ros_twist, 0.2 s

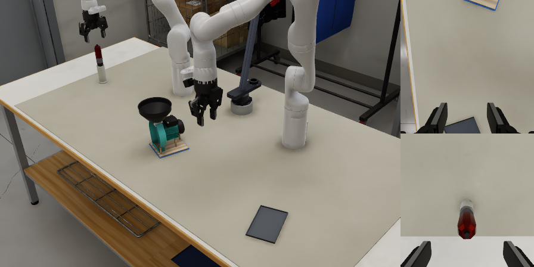R 257 -726 238, 1 3 -100, 100 0 1, 85. L 472 260 280, 0 0 -100, -100 0 0, 51. Camera 1416 1238 1095, -57 -61 -54, -71 70 -4

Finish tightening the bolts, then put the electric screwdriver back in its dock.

finished: true
